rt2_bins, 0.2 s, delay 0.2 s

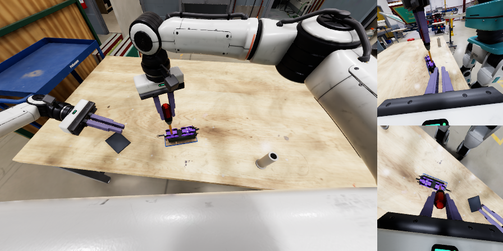R 441 66 227, 0 0 -100, -36 93 0, 30. L 420 260 173, -16 -91 -37, -98 18 0, 10. Base. Head -2 56. Camera 140 -3 594, 56 -2 -83, -4 -100 0

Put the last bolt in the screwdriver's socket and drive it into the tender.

0 128 128 127 128 128 128 215 128 128 128 128 128 128 235 128 128 128 128 128
